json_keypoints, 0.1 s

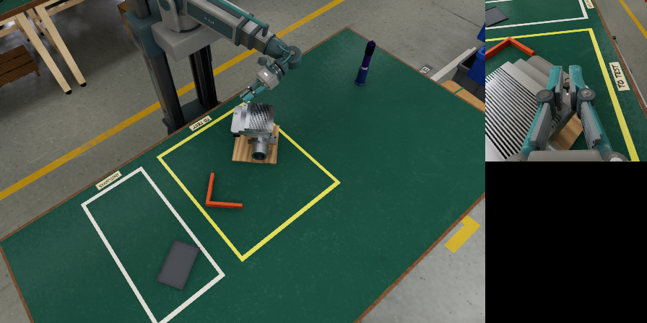R 527 -55 189, -7 -94 -33, -100 8 -2, 7. Base. Camera 1282 -608 1185, -45 31 -84, 62 78 -5
{"arm": {"points": [535.2, 58.3, 227.9, 540.0, -55.8, 188.8, 513.4, -53.6, 188.3]}, "base": [0.0, 0.0, 0.000]}

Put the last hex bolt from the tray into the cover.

{"arm": {"points": [533.3, 63.7, 215.2, 533.6, -50.4, 176.6, 513.7, -48.6, 176.4]}, "base": [0.0, 0.3, 0.000]}
